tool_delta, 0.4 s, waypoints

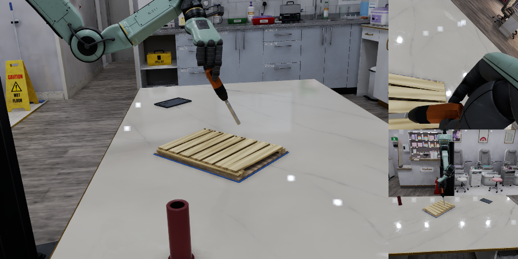R 41 207 1132, 0 100 0, 29 0 -96, 12, tips 20 35 148, 21 78 150, 9 54 76, -13 51 68. Base. Camera 445, -2 32 95, 100 5 0

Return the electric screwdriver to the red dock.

R504499471500500500488t502514496i502486496m500500500r500500501 B500500500
